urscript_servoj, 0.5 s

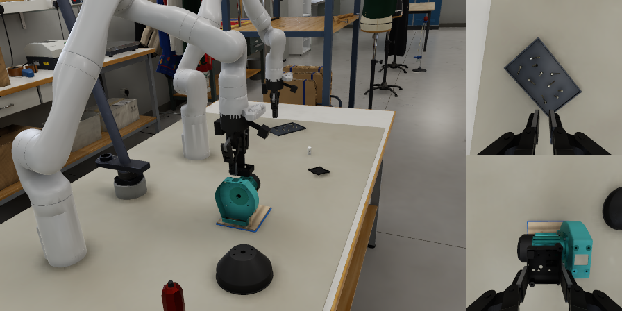R joints 81 40 58 97 -37 64 -11, 385 4 156, 0 0 -100, 2 -100 0, 45. L joints -72 32 -13 112 12 37 37, 248 690 84, 0 0 -100, 25 -97 0, 14. Camera 821 -890 605, -41 82 -39, 90 42 -6
servoj([1.4135, 0.6996, 1.0083, 1.6931, -0.6436, 1.1240, -0.1955]) # right
rq_move(120) # right
servoj([-1.2593, 0.5644, -0.2305, 1.9489, 0.2010, 0.6497, 0.6487]) # left
rq_move(212) # left

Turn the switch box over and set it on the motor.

servoj([1.3886, 0.7367, 0.9811, 1.6865, -0.6598, 1.1018, -0.1794]) # right
rq_move(149) # right
